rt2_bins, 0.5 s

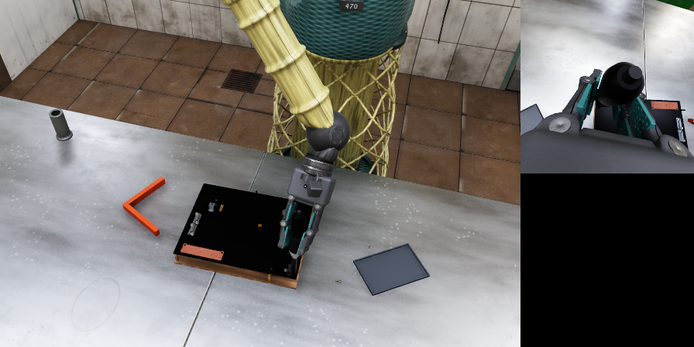R 809 -87 930, 62 -19 -76, -31 -95 -1, 29. Base. Camera 1410 -82 1762, -68 -9 -73, -13 99 0

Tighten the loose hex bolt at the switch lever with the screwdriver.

0 128 128 128 128 128 128 255 128 128 128
